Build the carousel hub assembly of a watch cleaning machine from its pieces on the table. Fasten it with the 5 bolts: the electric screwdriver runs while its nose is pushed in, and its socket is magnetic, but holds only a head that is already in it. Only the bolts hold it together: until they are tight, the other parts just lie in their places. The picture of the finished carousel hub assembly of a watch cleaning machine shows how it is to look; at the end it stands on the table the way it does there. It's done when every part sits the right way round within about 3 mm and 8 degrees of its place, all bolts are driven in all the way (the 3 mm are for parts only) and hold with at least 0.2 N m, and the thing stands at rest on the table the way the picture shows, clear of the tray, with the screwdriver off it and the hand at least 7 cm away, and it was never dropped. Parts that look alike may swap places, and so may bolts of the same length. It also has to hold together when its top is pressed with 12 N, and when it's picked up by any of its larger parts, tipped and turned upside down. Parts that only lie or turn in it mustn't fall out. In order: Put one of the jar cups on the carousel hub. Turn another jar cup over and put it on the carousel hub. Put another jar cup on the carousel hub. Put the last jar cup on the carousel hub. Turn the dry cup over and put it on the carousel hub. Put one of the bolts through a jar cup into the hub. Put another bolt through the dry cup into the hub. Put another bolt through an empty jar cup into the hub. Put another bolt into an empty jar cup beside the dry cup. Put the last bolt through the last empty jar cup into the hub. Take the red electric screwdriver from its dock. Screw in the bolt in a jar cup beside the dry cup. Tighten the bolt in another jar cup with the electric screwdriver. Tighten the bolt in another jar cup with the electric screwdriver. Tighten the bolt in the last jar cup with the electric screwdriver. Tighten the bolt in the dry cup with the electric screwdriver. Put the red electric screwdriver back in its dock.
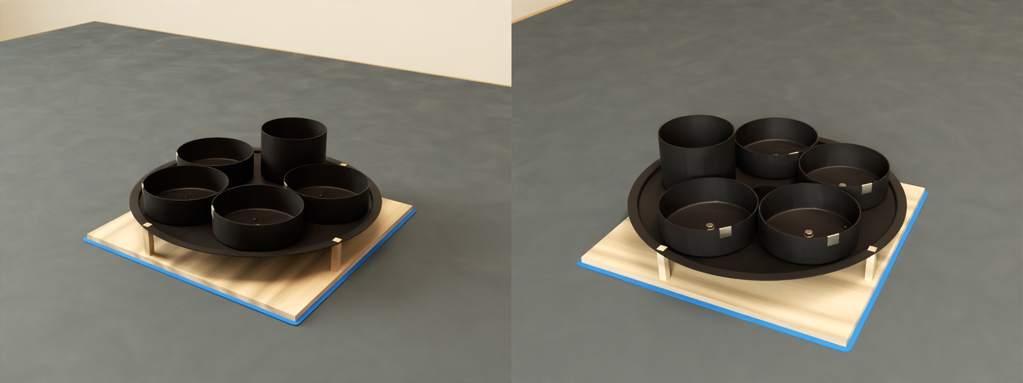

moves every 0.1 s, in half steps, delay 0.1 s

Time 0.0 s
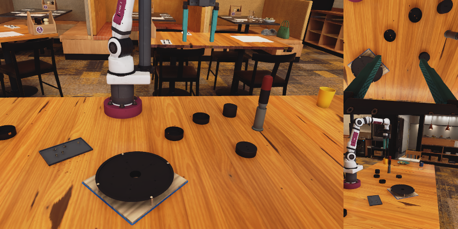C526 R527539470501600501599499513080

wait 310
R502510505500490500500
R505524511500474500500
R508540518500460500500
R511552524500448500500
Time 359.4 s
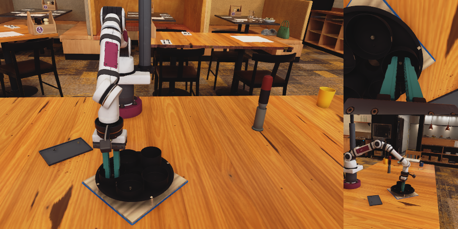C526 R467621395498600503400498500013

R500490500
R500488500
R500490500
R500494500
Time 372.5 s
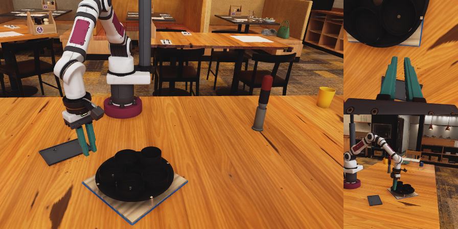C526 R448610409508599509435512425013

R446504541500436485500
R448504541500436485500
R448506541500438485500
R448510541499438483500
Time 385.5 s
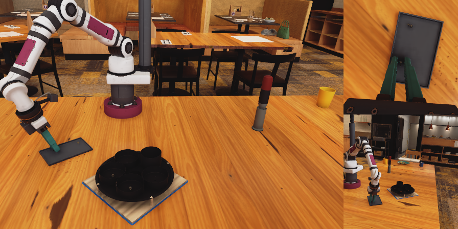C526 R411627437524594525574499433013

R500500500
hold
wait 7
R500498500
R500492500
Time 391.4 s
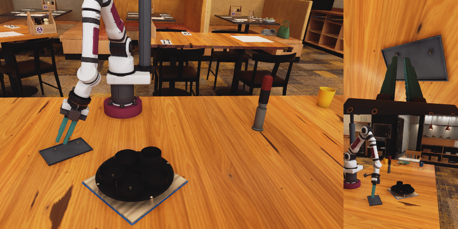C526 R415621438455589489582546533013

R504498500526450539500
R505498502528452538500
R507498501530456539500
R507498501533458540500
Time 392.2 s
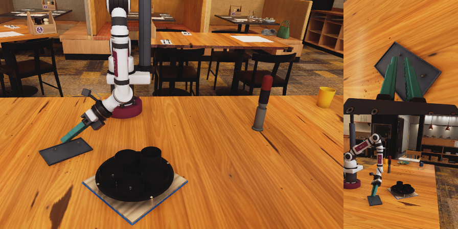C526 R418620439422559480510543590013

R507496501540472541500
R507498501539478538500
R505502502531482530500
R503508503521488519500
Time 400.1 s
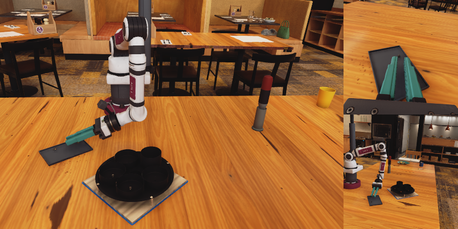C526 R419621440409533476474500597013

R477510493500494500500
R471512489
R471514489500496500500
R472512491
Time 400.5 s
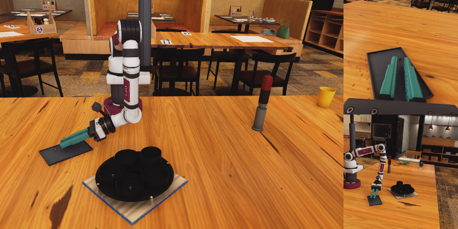C526 R414623437410533473472500596013

R477510493
R484508494
R491506495
R497506497
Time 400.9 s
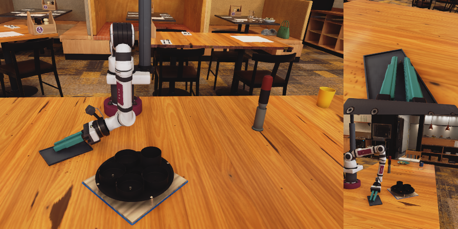C526 R410625436410533472471500596013

R500504500
hold
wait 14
R500502500500500500487
hold
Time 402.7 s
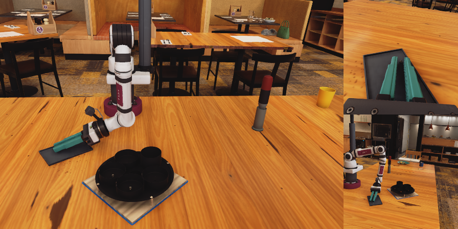C526 R410626436410533472471500596013

hold
R500502500500500500500
hold
hold
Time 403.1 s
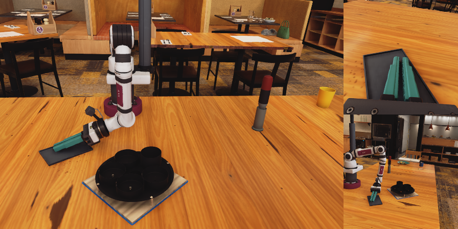C526 R410626436410533472471500596006

hold
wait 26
R500492500
R502474499502500499500
R514462492508498494500
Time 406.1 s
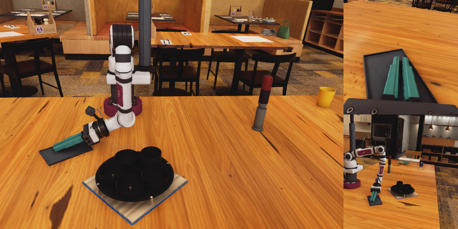C526 R410625436410533472470500596006

R537464479518496486500
R560468467527494477500
R580472458535490471500
R591474453536486469500
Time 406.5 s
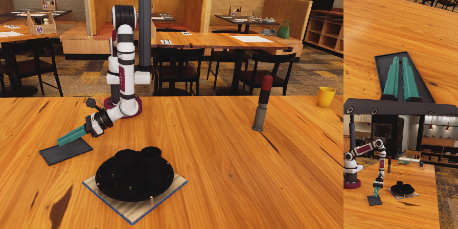C526 R417618432414545474467491594006

R593476452536484467500
R591478453533482466500
R590482451531482467500
R588484452529480467500
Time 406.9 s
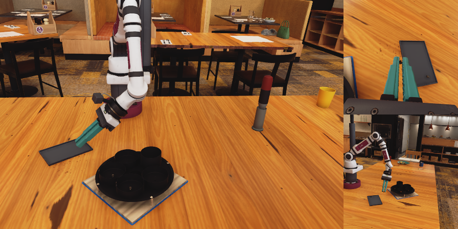C526 R437613423430569480453477585006

R587486450529480467500
R591488449527478466500
R596492451525476463500
R603494450524474461500
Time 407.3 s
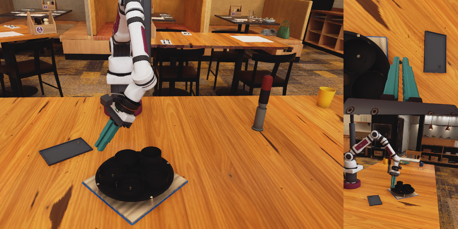C526 R456609412450586488436473572006

R606496449523474459500
R606498447523472459500
R604500448521472458500
R596504451516474458500
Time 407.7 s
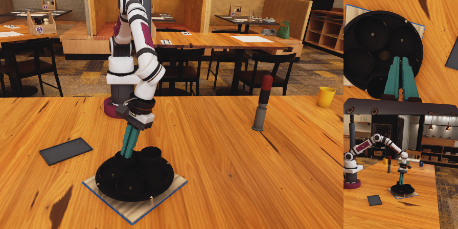C526 R478608402476597498418481553005

R584510457513476461500
R562518466509482472500
R531528482503490483500
R510530493
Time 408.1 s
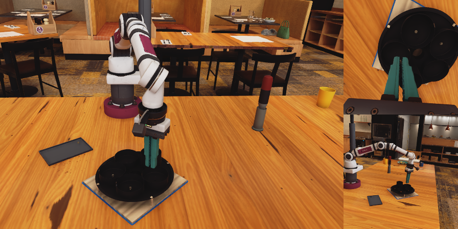C526 R495609393499600506407497537005

R501520497
R499508498
hold
hold
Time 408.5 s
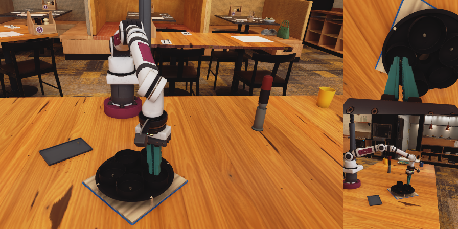C526 R497613392503600506407500536005

hold
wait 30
R501502502
R501510502
R501516502
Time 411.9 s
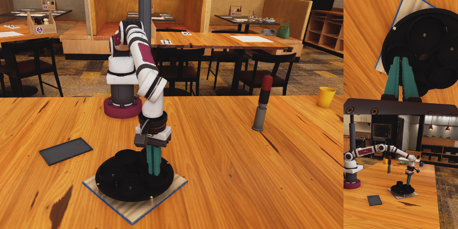C526 R497614392503600506407500536005

R501520502
R503520501
R500518500
R499514498
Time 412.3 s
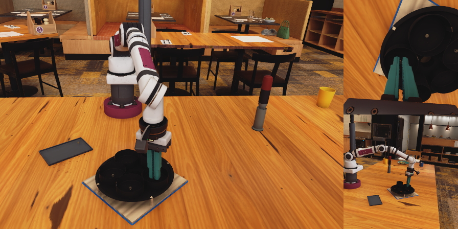C526 R497618393502600507407500536005

R500508500
R500506500
R500504500
R500504500
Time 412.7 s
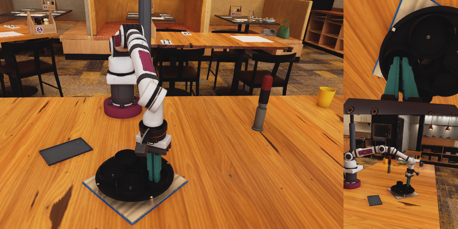C526 R497620392503600506407500536005

R500504500
R500504500
hold
R500504500
hold
R499504503
hold
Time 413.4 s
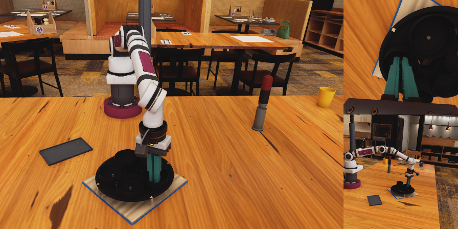C526 R497620392503600507407500536005

hold
hold
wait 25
R500504500502508499500
R500502500503522501500
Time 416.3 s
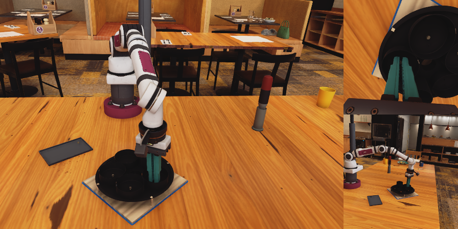C526 R497620392503600506407500536005

R498502501503536501500
R498502501502550499500
R498502501500558500500
R498502501501558502500
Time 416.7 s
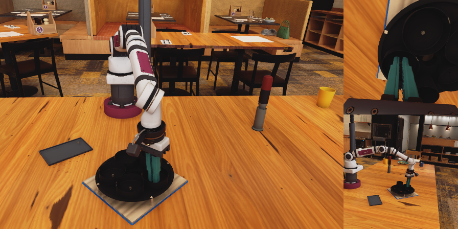C526 R496620393505600507418500558005

R498502501501556502500
R498504501498554501500
R499504503498552501500
R499502503501550502500
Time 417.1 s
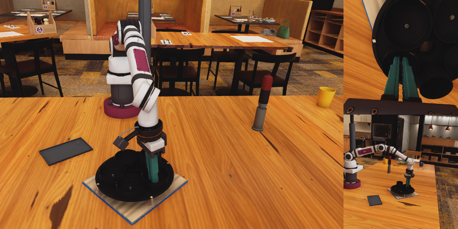C526 R496620393507600505449500586005

R501502502501550502500
R501502502500548500500
R501502502500546500500
R501502502500546500500
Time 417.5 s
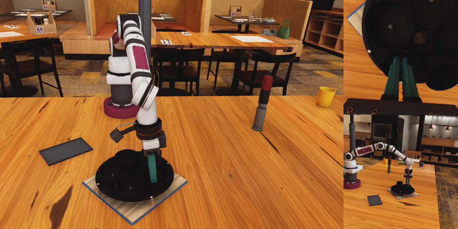C526 R496620393509600502483500599005

R501502502500548500500
R501502502500548500500
R501502502501548502500
R501502502501550502500
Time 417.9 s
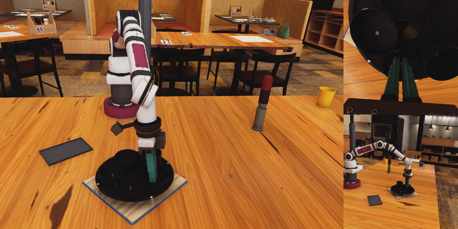C526 R496620394509600498518500598005

R501502502502552499500
R501502502502556499500
R503502501500558500500
R503502501500560500500
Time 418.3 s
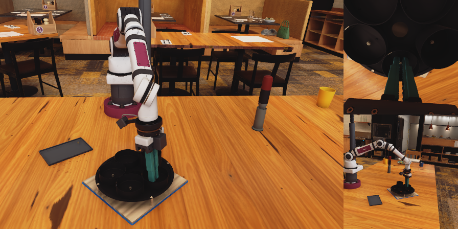C526 R496620394508600496554499584005

R503502501500560500500
R503502501500556500500
R503502501500552500500
R503502501500550500500
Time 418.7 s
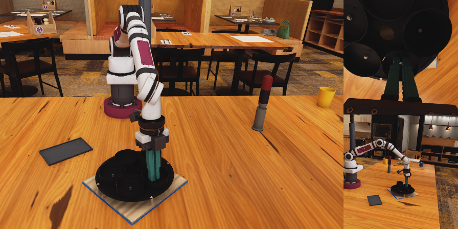C526 R496620395505600493585499553005

R503502501500550500500
R502502499499548498500
R502502499499546498500
R502502499500546500500
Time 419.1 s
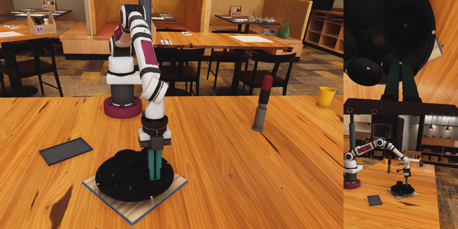C526 R497620395503600491598499519005

R503502501500548500500
R503502501500548500500
R503502501500548500500
R502502499502548499500
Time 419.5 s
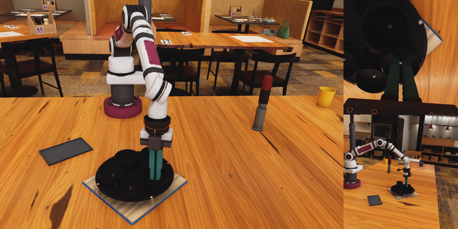C526 R497620395500600491599499484005

R502502499501552497500
R502502499499554498500
R502502499500558500500
R502502499500560500500
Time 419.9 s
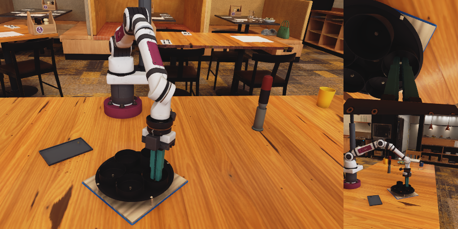C526 R498620395497600492586498449005

R502502499500560500500
R502504499500556500500
R502504499500554500500
R502502499500552500500
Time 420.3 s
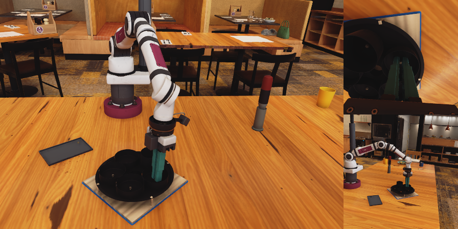C526 R498620394494600494556499417005

R502502499500550500500
R501504497500548500500
R501504497500546500500
R499504498499546498500
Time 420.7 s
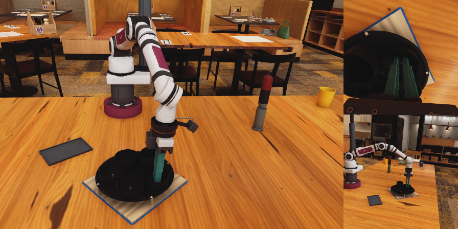C526 R498620394492600497522499402005

R499504498499546498500
R499504498500546500500
R499504498498548501500
R499504498498550501500
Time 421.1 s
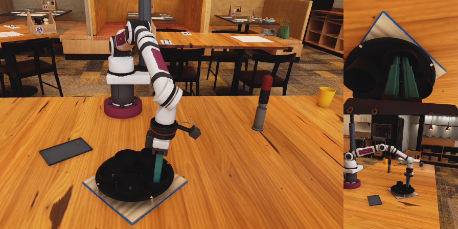C526 R498620393492600500488499401005

R499504498500550500500
R499504498500554500500
R497504499500556500500
R497504499500560500500
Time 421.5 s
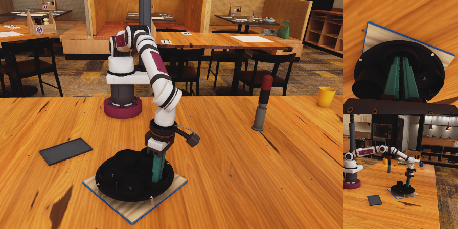C526 R498620393493600503452499412005

R497504499500560500500
R497504499501558502500
R497504499501554502500
R497502499498552501500
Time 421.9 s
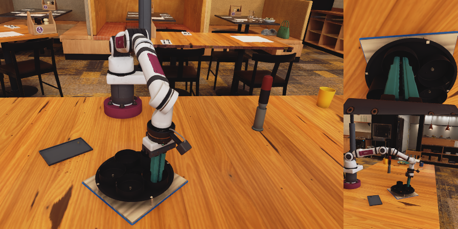C526 R498620393495600506419500441005

R497502499498550501500
R497502499501548502500
R497502499501544502500
R497502499500538500500
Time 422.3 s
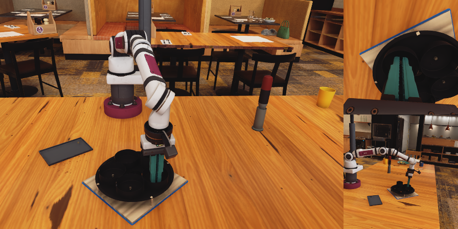C526 R497620392497600508403499475005

R500504500500528500500
R500504500
hold
hold
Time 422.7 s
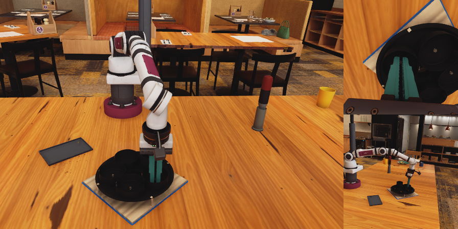C526 R497620392499600509400499495005

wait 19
R500504500500500500515
R500504500500500500508
hold
hold
hold
